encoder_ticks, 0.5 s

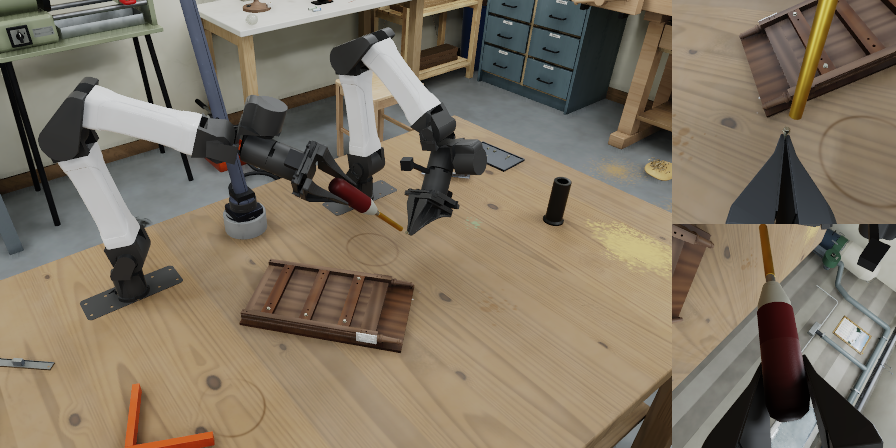R joints 57 -11 120 -1 108 49, 319 63 233, 75 59 -30, -29 70 65, 35. L joints -14 -10 139 34 47 87, 339 215 94, 37 -61 -70, -93 -18 -32, 2. Camera 1027 -464 782, -67 47 -58, 59 81 -2
2698,1924,3419,2037,3275,2608,35,1894,1939,3628,2432,2587,3038,2

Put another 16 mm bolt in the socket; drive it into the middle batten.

2698,1924,3420,2035,3275,2608,30,1894,1938,3630,2430,2569,3041,0
